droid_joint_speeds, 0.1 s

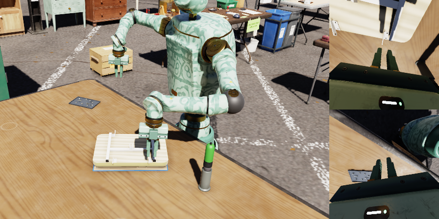R joints 111 77 -120 133 106 -90 23, 346 -326 131, 0 -1 -100, -86 50 0, 16. L joints 59 65 -59 102 96 -105 132, 482 411 95, 10 15 -98, -90 43 -3, 16. Torso joints 293. Base. Camera 963 1350 849, -43 -77 -47, -89 46 6

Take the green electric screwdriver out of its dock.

[0.00, 0.00, 0.00, -0.01, 0.00, 0.00, -0.01, 0.86, 0.25, 0.38, 0.15, 0.13, 0.72, -0.37, -0.46, 0.86, 0.000, 0.000, 0.000, 0.00]
